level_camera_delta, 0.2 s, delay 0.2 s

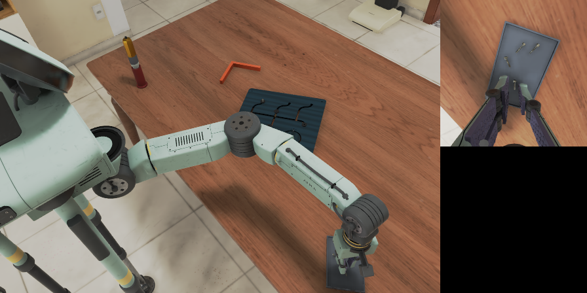R 221 960 397, -1 100 1, 99 1 12, 15. Base. Camera 1014, -8 76 65, 99 11 0

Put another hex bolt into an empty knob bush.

R502512495499497499499 B500500500
